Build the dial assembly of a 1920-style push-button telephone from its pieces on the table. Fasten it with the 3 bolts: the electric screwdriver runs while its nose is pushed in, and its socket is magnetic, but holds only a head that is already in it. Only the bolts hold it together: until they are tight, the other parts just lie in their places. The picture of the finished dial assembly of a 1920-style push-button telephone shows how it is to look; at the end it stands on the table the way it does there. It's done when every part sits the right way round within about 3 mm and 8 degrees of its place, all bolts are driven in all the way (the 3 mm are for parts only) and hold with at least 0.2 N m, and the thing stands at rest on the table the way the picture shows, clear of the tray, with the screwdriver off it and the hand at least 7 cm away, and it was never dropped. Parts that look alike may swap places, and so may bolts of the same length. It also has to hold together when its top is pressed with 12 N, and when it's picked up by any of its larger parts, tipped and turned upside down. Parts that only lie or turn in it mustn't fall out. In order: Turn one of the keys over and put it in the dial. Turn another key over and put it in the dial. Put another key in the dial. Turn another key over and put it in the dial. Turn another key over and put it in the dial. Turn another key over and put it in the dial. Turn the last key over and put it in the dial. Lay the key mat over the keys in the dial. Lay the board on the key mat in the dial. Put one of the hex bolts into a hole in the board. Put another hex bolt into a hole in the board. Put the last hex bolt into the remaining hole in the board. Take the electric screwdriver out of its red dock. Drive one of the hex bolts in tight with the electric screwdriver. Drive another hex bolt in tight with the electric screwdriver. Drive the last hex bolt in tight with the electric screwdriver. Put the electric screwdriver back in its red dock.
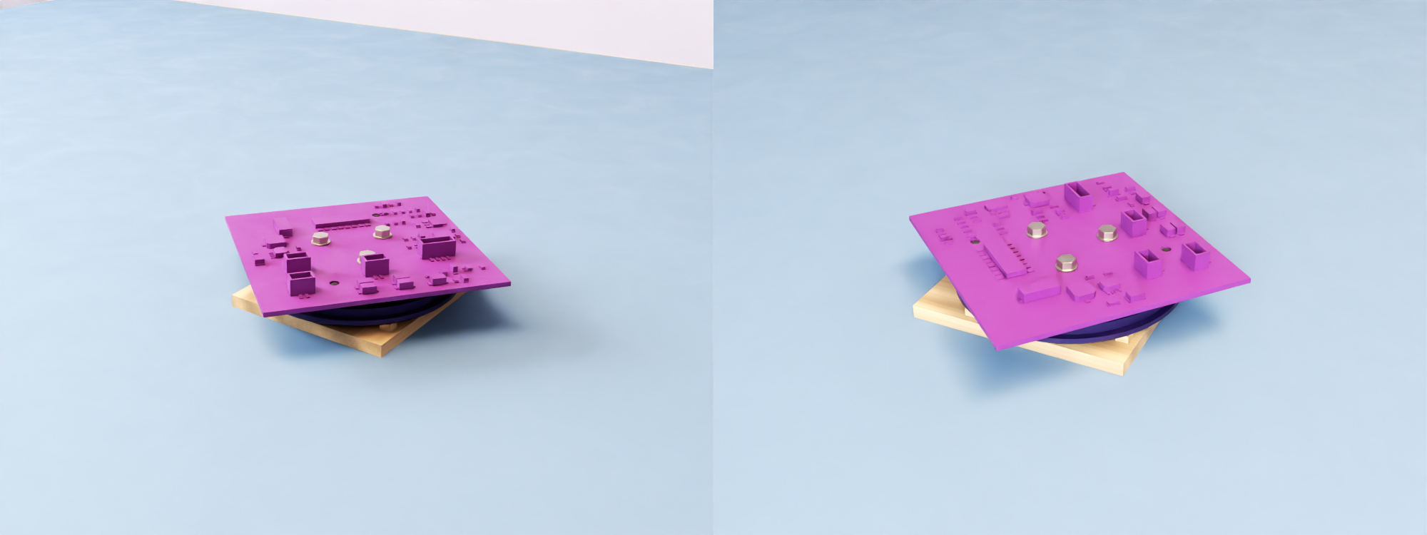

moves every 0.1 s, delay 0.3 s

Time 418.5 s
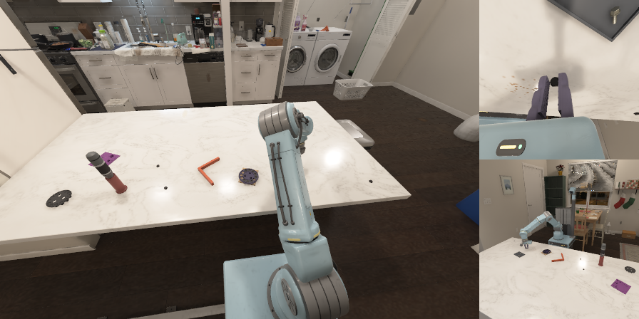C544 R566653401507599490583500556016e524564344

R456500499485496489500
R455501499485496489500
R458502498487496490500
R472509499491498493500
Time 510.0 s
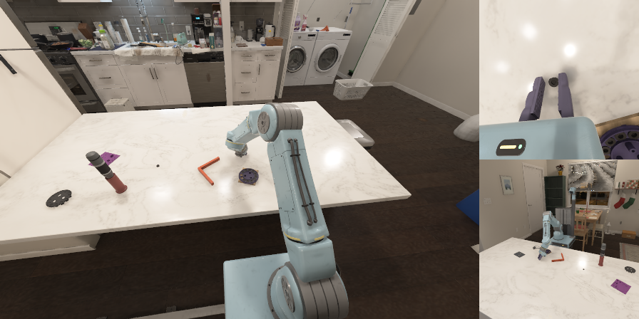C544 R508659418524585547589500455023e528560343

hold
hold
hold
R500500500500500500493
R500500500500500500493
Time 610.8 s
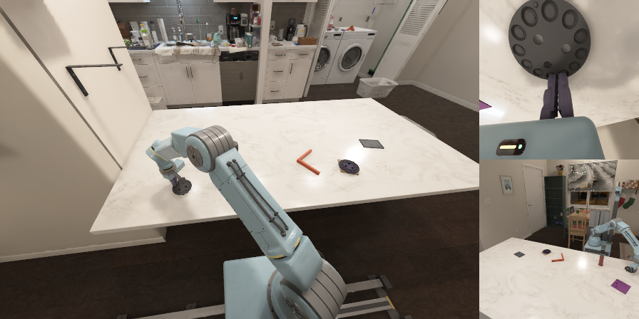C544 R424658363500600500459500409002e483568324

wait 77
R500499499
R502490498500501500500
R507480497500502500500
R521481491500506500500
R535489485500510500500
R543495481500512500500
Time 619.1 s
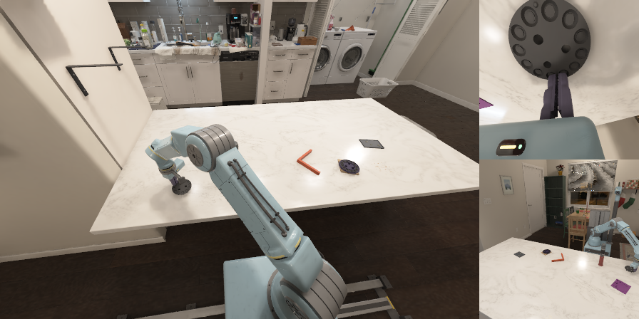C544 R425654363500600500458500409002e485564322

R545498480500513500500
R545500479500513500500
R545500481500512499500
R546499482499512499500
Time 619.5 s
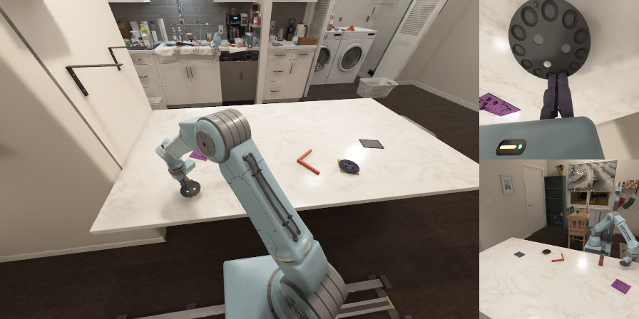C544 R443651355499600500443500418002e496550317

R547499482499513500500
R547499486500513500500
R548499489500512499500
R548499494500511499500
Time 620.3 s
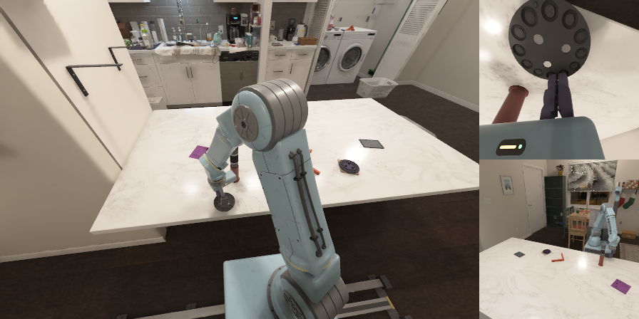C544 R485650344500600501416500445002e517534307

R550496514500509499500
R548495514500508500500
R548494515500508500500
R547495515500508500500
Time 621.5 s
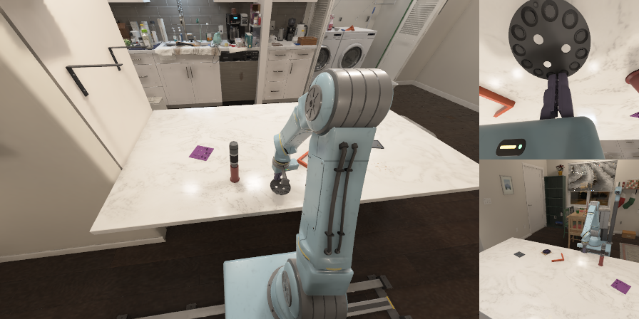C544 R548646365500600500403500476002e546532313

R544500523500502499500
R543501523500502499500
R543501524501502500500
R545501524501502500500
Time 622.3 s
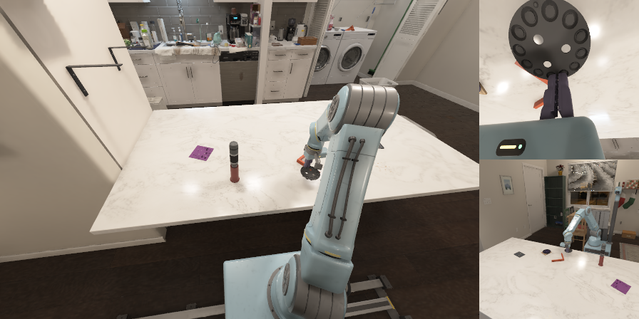C544 R587646386500600500402500482002e566544326

R544500524500503500500
R544499523
R540501521501502499500
R530505515
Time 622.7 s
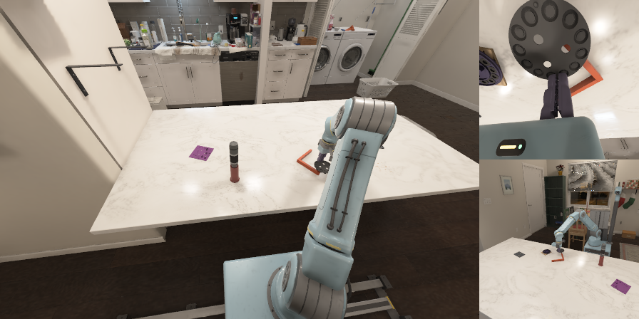C544 R607646397500600499401500486002e576555334

R517508509500501500500
R508506504
hold
hold
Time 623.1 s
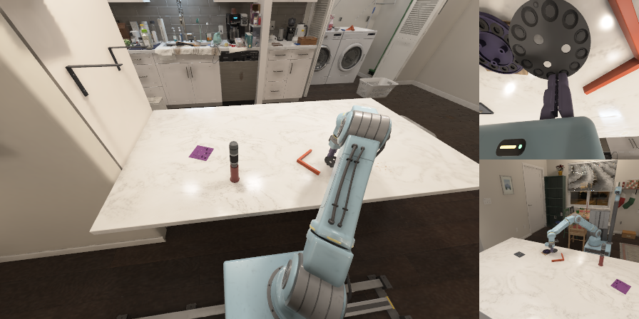C544 R620648404500600500401500488002e584566339

hold
hold
hold
hold
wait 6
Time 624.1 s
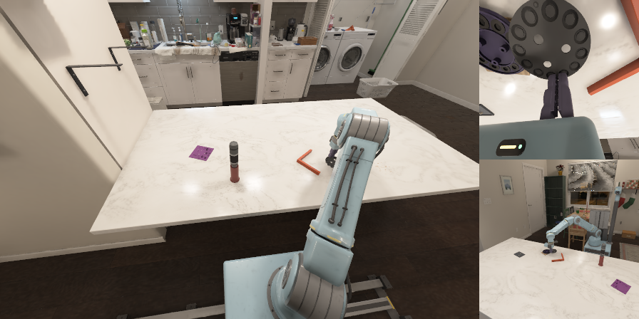C544 R621649405500600500401500488002e584566339

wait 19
R502500501
R511500501
R521500500
R529501500
R533502501501499500500
R533502501
R531503500
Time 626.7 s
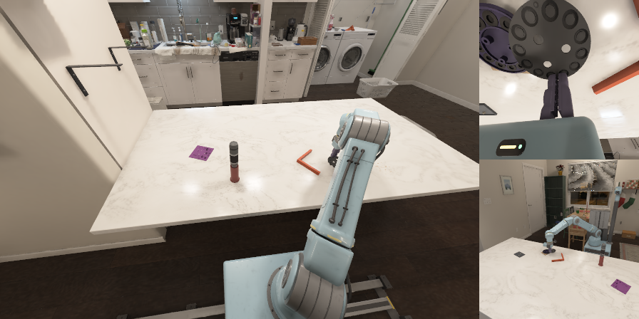C544 R627649405500600500401500488002e589571340

R523505500
R514508500
R507509500
R503509501
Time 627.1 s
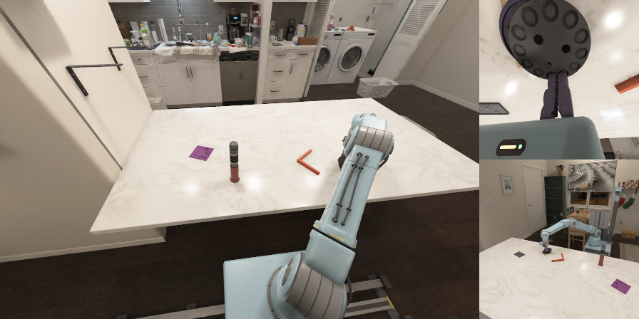C544 R641650405500600500401500487002e596580340

R500505501
hold
R499500500
hold
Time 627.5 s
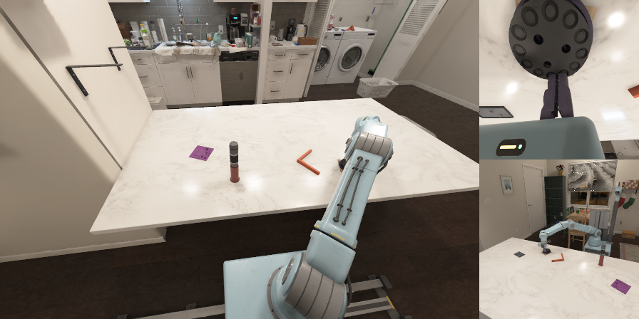C544 R643654406500600500401500487002e598583341

R500500500
hold
hold
hold
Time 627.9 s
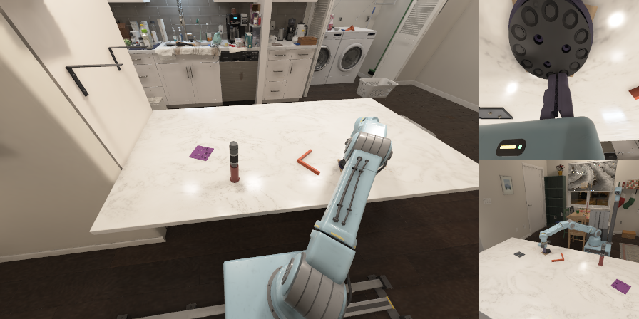C544 R643654406500600500401500487002e598583341

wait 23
R499501499
R499502498
R499502499
hold
R501500500
R501500500
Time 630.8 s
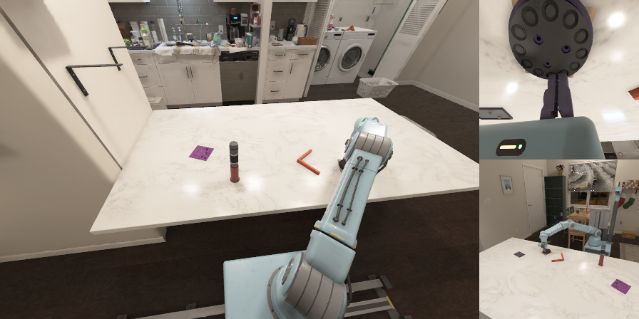C544 R643654405500600501401500487002e597582341

hold
R500500501
hold
R499500501
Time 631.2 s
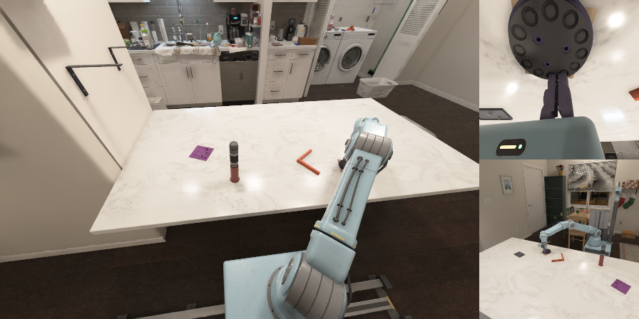C544 R643654405500600500401500487002e598582341

hold
hold
R498500501500500500500
R498500500
hold
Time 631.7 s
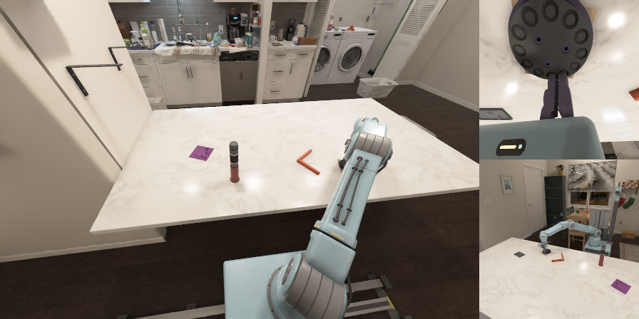C544 R643654405500600500401500487002e597582341

hold
R501501500
hold
hold
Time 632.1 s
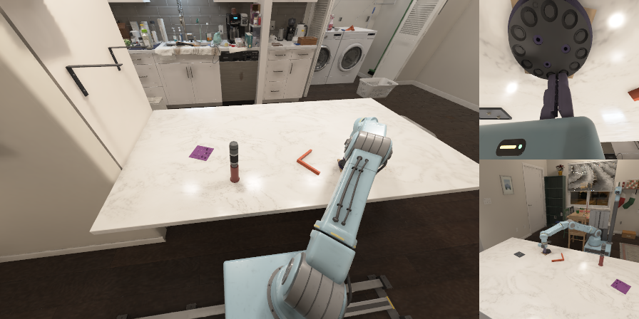C544 R643654405501600500401501487002e597582341

R501500500
hold
hold
hold
R501501500
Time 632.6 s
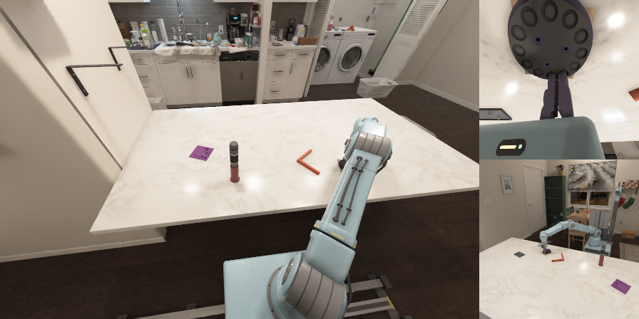C544 R643654406500600500401500487002e597583341

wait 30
R500501500500500500514
R500501500500500500503
R500497501
R500491502
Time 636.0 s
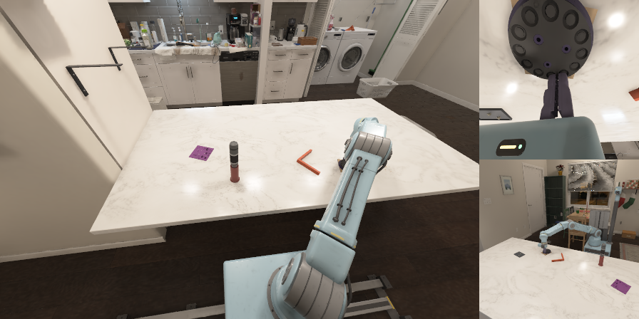C544 R643655406500600500401500487011e597583341

R499486503
R499486505
R499490505
R500496502
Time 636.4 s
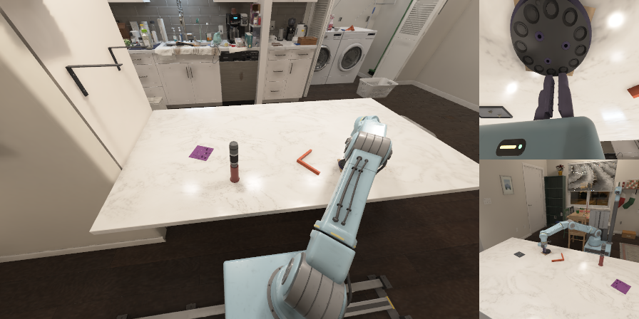C544 R643651406500600500401500487008e597582341

hold
hold
hold
hold
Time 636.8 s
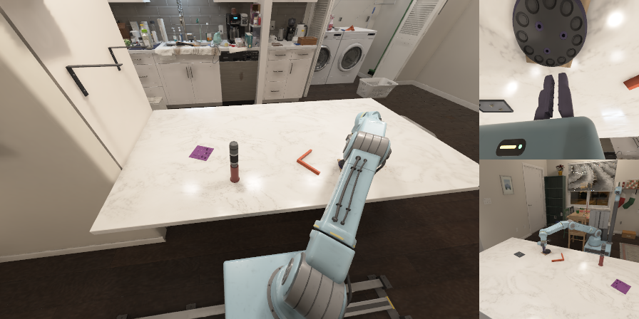C544 R643648407500600500401500487008e597583341

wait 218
R492499501500503500500
R481497502500507500500
R468494504500512500500
R460491504500516500500
R454491504500518500500
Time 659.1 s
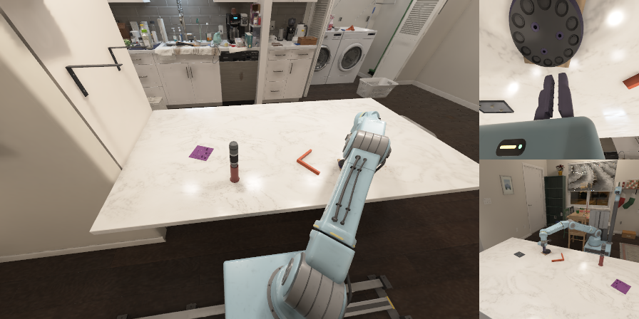C544 R639648408500600500400500492008e594579341

R453492504500518500500
R452493505500518500500
R452492506499519500500
R453492507499519500500
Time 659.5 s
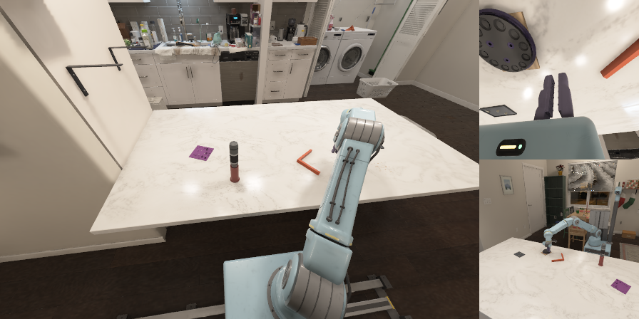C544 R620645409500600501402500518008e582568341

R454493507500518500500
R453492506500519500500
R453494506500519500500
R454495507500518500500
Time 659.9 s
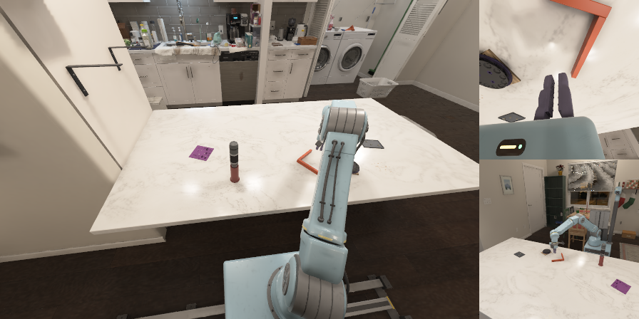C544 R599641412501600500411500545008e567561342

R456496507500518500500
R457497506500519501500
R458498504500519500500
R456499505499519500500
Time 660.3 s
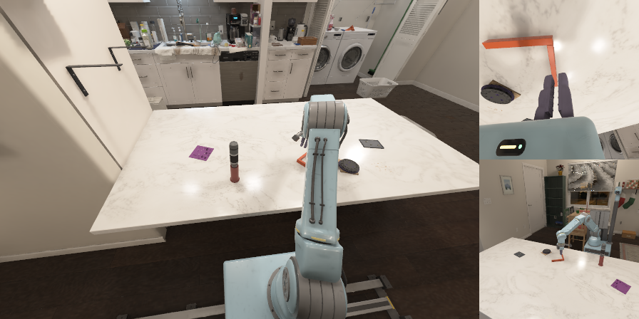C544 R578639414501600500427500569008e553558342

R456500506499518500512
R458501507500518500500
R456500507500519500500
R458501507500518500500
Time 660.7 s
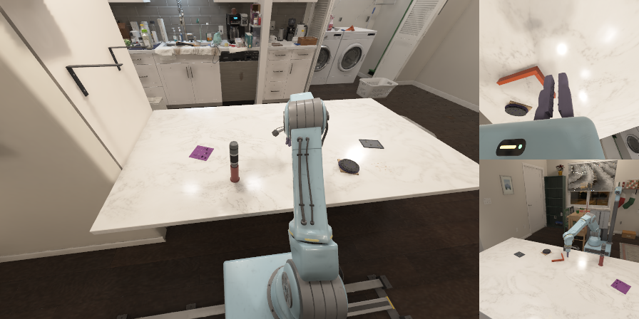C544 R560638416501600500450501587008e541558342

R458501507500518501500
R465500506500515501500
R475500505500511500500
R487500502500506500500
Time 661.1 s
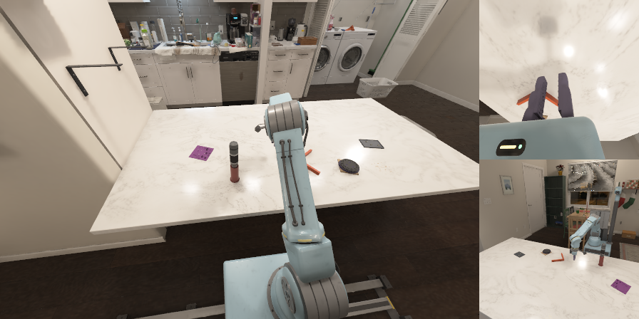C544 R541638419500600499476501597020e529561343

R495500501
hold
hold
hold
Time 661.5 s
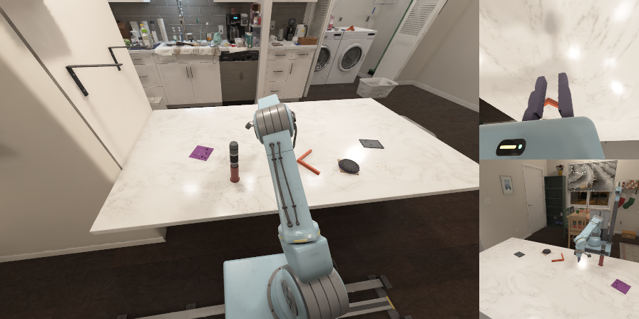C544 R534638420500600500487500599020e524562343

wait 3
B500502500
B500509500
B500522500
B500536500
B500547500
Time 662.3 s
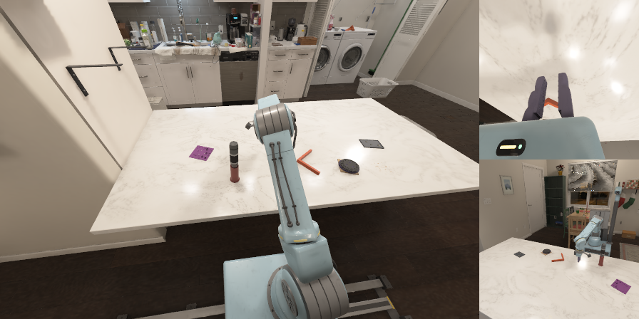C544 R534638420500600500487500599020e524562343

B500554500
B500557500
B499557500
B499552500
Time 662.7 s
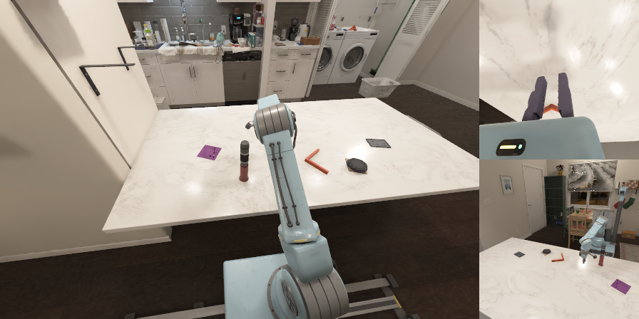C544 R534638420500600500487500599020e521562343

B500544500
B500535500
B500521500
R501500500 B500508500
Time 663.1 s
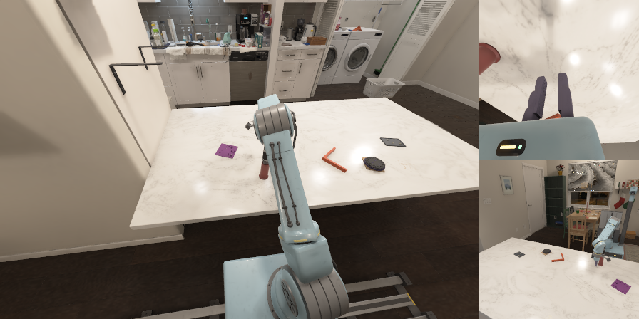C544 R534638420500600500487500599020e525562344

hold
hold
hold
hold
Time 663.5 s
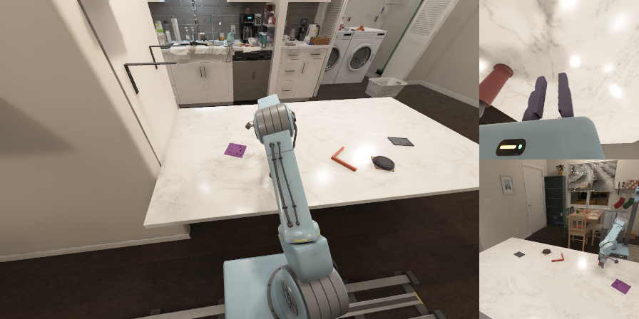C544 R534638420500600500487500599020e525562343

hold
hold
hold
hold
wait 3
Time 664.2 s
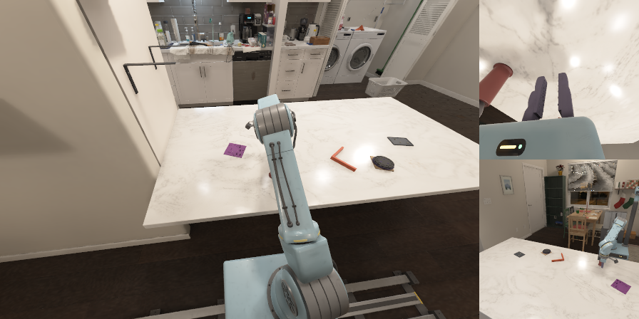C544 R534638420500600500487500599020e525562343

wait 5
R496501501500502500500
R488503504500505500500
R478506508500508500500
R470508510500512500500
R465510511500514500500
R463511512501515500500
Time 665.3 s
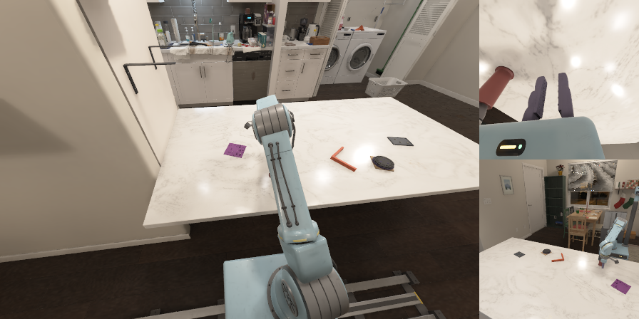C544 R531639421500600500490500600020e523563344

R464511512501515500500
R464510511500514500500
R472510509500511500500
R484512505500507500500
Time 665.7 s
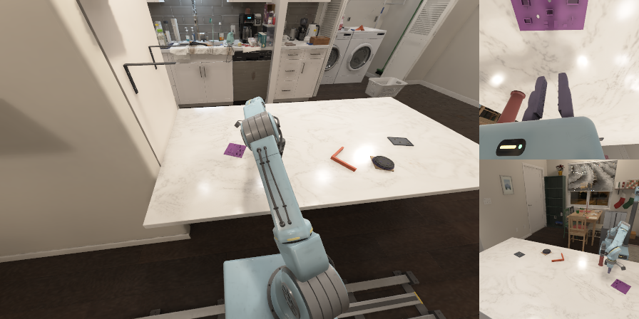C544 R515644426500600500513500599020e513574347

R494511503
R498506501
R499501500501500501500
hold
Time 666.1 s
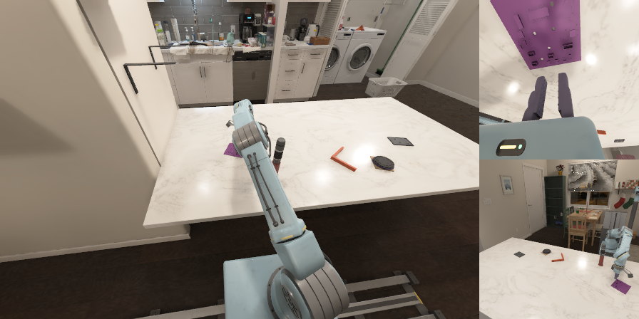C544 R505648429501600500527500596020e510581349

R500500500500500500500
hold
hold
hold
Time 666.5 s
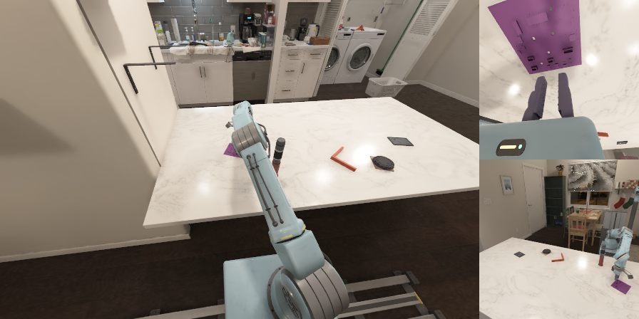C544 R504649429500600500528500596020e509582349

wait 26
R498505499
R495513499
R493518499500499500500
R495519499
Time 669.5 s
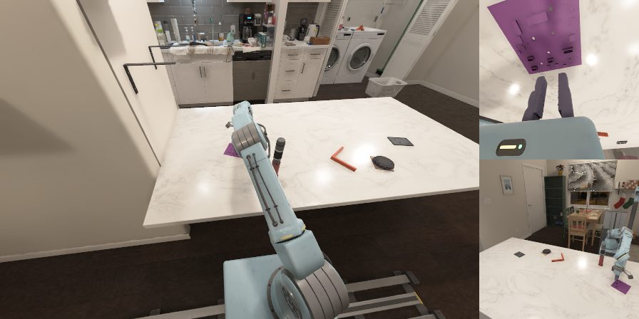C544 R504650429500600500528500596020e509582350

R497516499
R499514499
R499509499
R500504500
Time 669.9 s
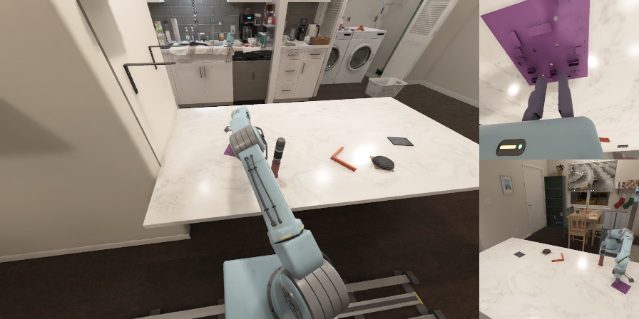C544 R502658429500600500527500596020e507585350

hold
R500500500500500500480
hold
hold
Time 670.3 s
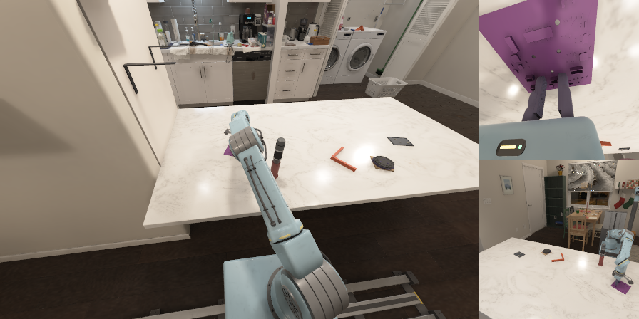C544 R501660429500600500527500596020e507586350

hold
hold
hold
hold
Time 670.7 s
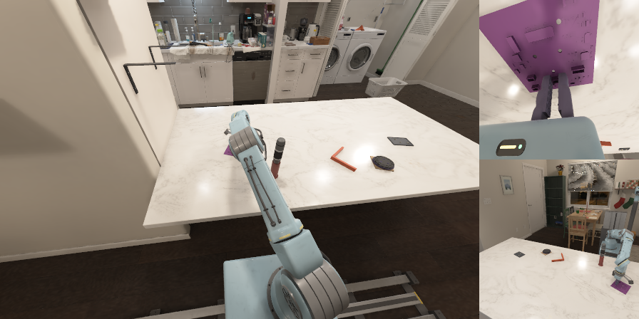C544 R501660429500600500527500596010e507586350

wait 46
R501493500
R503483499
R512477494500502500500
R525478489500505500500
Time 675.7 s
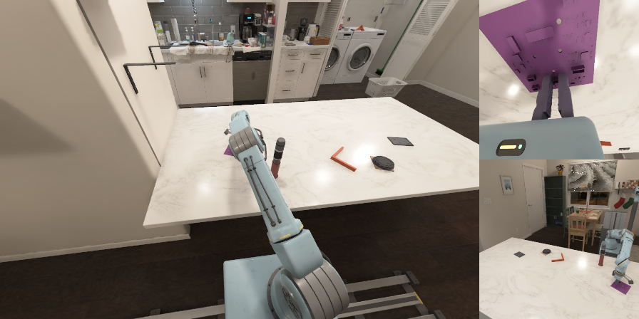C544 R501660429500600500527500596010e507585350

R534481485500507500500
R539484483499508500500
R541484483499510500500
R541483486500511500500
